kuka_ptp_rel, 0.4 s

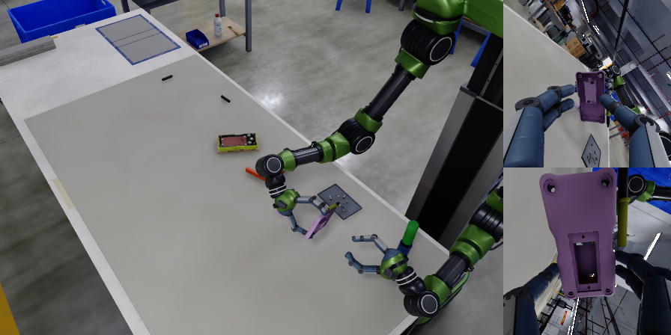R joints 12 26 71 49 -95 -128, 591 -117 926, -26 95 -15, -53 -1 85, 79, tips 0 -49 145, 12 47 147, -12 47 147. L joints 4 12 69 118 -102 39, 576 26 941, 40 -92 -1, -59 -26 76, 36, tips 0 27 146, 12 -26 147, -12 -26 146. Torso joints 596. Base. Camera 1222 373 1995, -42 -55 -73, -79 61 0

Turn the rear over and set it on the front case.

R: PTP_REL {A1 6.12, A2 -1.70, A3 7.01, A4 -11.31, A5 -5.32, A6 4.99}
R: GRIP(64.1)
L: GRIP(35.6)
